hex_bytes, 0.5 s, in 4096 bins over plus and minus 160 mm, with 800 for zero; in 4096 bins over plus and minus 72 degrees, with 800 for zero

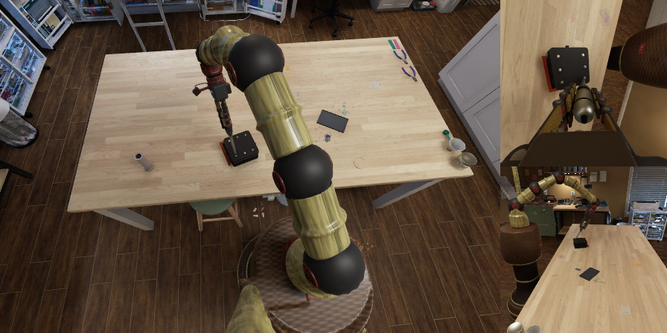R -92 783 550, 18 87 -46, 32 -50 -81, 32. Base. Camera 990, 0 91 42, 100 0 0

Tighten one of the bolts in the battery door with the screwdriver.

83B85373687380A7E4FFF800800800
